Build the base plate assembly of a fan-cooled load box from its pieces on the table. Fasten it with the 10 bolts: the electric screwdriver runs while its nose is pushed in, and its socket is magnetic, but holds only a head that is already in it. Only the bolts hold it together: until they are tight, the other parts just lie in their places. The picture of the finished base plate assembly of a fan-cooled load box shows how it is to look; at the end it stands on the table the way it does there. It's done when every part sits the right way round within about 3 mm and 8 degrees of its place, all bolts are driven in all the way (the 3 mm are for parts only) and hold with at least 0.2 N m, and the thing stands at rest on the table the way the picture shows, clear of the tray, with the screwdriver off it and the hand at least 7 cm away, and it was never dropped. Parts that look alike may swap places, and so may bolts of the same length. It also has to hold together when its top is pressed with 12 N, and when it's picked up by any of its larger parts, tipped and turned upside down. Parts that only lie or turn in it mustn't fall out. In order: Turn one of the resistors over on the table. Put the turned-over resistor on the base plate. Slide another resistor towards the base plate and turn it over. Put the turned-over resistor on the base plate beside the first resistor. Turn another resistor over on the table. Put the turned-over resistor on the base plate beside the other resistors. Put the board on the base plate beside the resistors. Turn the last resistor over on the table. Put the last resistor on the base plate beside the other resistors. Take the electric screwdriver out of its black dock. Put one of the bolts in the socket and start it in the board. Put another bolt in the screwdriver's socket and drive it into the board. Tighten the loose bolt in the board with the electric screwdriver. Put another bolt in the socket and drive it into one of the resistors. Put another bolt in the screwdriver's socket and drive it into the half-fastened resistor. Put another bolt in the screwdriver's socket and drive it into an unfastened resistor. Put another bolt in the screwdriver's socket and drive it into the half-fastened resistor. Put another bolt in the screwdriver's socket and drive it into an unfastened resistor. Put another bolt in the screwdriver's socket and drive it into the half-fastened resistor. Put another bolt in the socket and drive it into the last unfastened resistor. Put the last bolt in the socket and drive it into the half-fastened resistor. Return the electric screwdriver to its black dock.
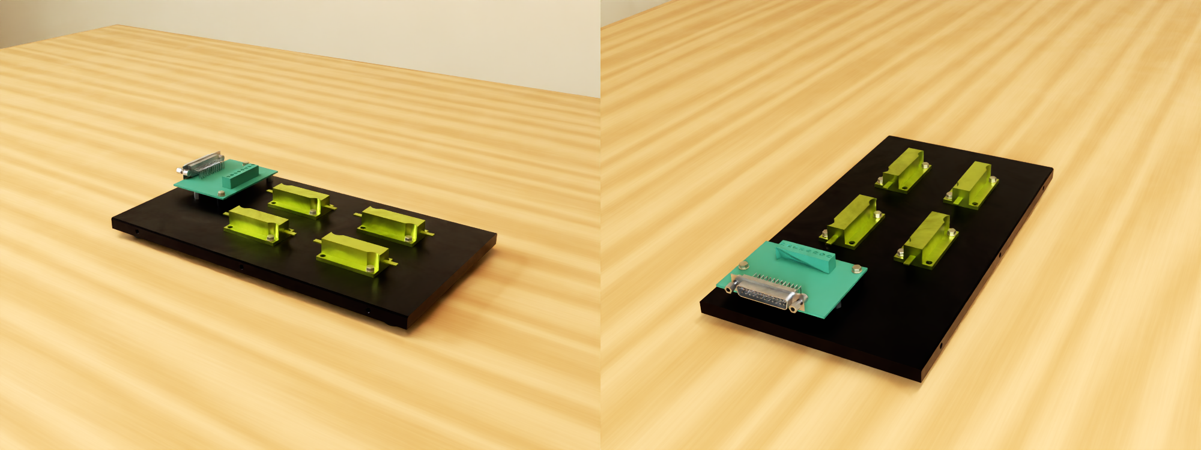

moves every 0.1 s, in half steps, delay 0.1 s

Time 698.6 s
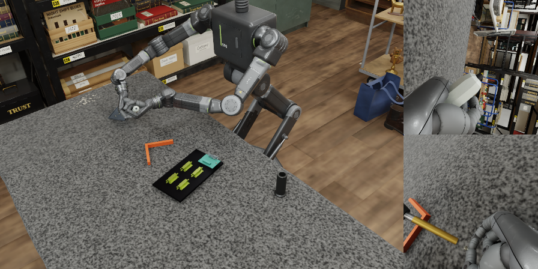C538 R405773649578548460438551440000t518541604i519554606m506545563r490543556l478542551e432726743 L401734613411455497528441576000t535436602i520461566m506462566r491466562l478468559e524745617

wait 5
Lr499492493
hold
Ll500490489
hold
Lm500490493
hold
hold
Lm499491492
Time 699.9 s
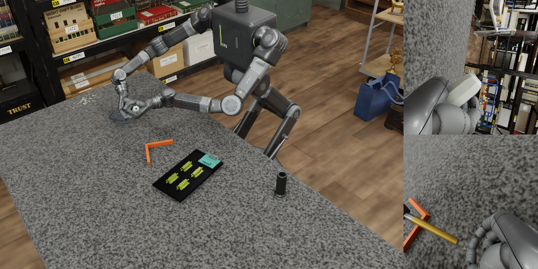C538 R405773649578548460438551440000t518541604i519554606m506545563r490543556l478542551e432726743 L401734613411455497528441576000t535436602i520461566m505462566r490466562l478468559e524745617

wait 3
Lr498493492
Ll499491489
Lm500491492
R502498500500502502500
R502496500499504504500
R502496500498508511500 Lr500493492
R504494497495514519500
R504492497494520525500
R504492497492524528500
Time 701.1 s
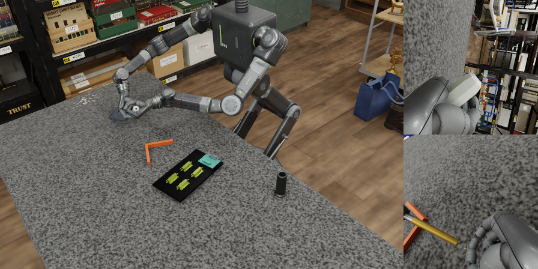C538 R405773648572552455432545442000t518541604i519554606m506545563r490543556l478542551e432726747 L401734613411455497528441576000t535436602i520461566m505462566r490466562l478468559e524745617

R504490497491524530500
R504494497491526530500
R504494497491524530500
R506494497491522528500 Li502491493
R506494497492520524500
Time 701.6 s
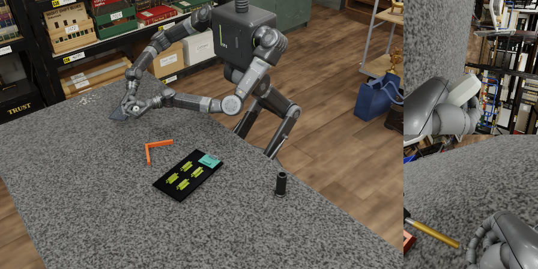C538 R404773647546564438412521457000t518541604i519554606m506545563r490543556l478542551e435725759 L401734613411455497528441576000t535436602i520461566m505462566r491466562l478468559e524745617

R504494497493514517500
R504496497496510511500 Lm500491492r499492493
Ll500491489
R502498500500502502500 Li501491493
hold
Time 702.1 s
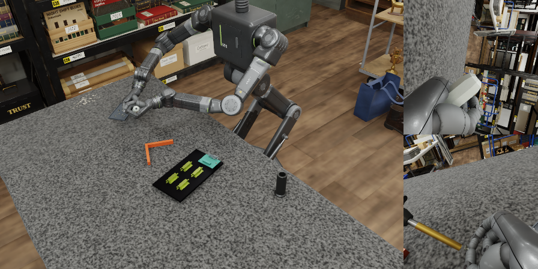C538 R404772646530565431406507466000t518541605i519554606m506545563r490543556l478542551e439730761 L401734613411455497528441576000t535436602i521461566m505462566r491466562l478468559e524745617

Li500491492
R502496500
hold
hold
R502498500
hold
Lr499493492
R504498499
hold
hold
R502496500
Li501491493
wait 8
Lr500492493
hold
hold
hold
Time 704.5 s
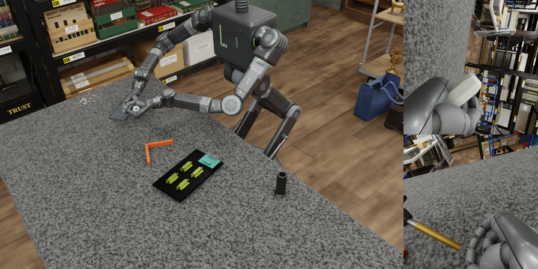C538 R403772646530566431406507466000t518541605i519554606m506545563r490543556l478542551e439730761 L401734613411455497528441576000t535436602i520461566m505462566r491466562l478468559e524745617

hold
Lr499493492
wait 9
Ll500491488
hold
hold
hold
Li501492492
hold
hold
R506498497
R509500492498498500500
R511498490t502510494 Ll500490489
R509494492498498502500 Li501491493
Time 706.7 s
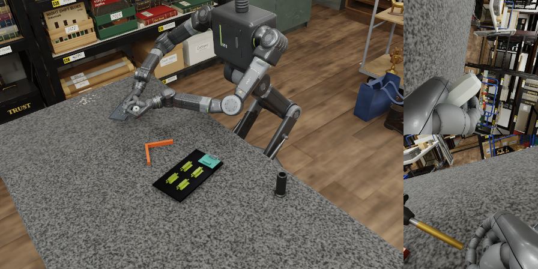C538 R404773645530565430406507466000t518541605i519554606m506545563r490543556l478542551e439730761 L401734613411455497528441576000t535436602i520461566m505462566r491466562l478468559e524745617

R507490493
R505490495
R507490491 Lr499492493
R506488489
R506486487
